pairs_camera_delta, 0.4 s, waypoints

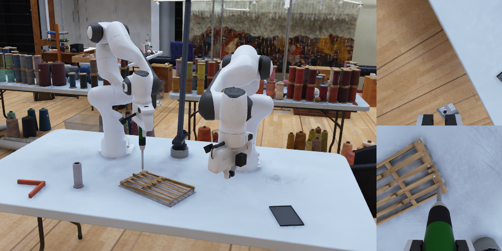R -215 33 1830, -2 96 29, -42 -28 86, 32. L 139 162 1308, -2 95 30, 67 -21 71, 12. Camera 808, 2 -95 -30

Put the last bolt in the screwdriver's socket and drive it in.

R: position x=-1 y=+2 z=+1 grip=-32 | L: position x=+0 y=+0 z=+0
